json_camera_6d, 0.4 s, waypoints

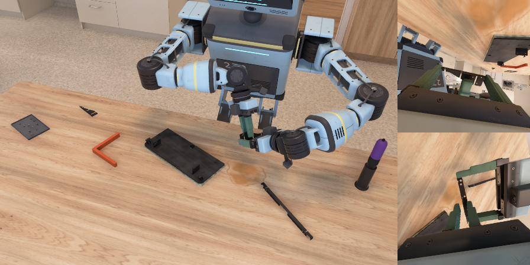R 175 2 1219, 21 95 21, 47 9 -88, 17. L 195 18 1217, -47 -9 88, -86 28 -43, 99. Base. Camera 942, 1 -76 -65
{"right": {"position": [0.175, 0.002, 1.219], "rotation": [0.855, -0.285, 0.434, 0.474, 0.087, -0.876], "gripper": 0.017}, "left": {"position": [0.195, 0.018, 1.217], "rotation": [0.209, 0.955, 0.209, -0.858, 0.282, -0.430], "gripper": 0.099}, "base": [0.000, 0.000, 0.000]}

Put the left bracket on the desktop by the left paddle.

{"right": {"position": [0.175, 0.003, 1.219], "rotation": [0.855, -0.285, 0.434, 0.474, 0.087, -0.876], "gripper": 0.000}, "left": {"position": [0.195, 0.018, 1.217], "rotation": [0.209, 0.955, 0.209, -0.858, 0.282, -0.430], "gripper": 0.091}, "base": [0.000, 0.000, 0.000]}
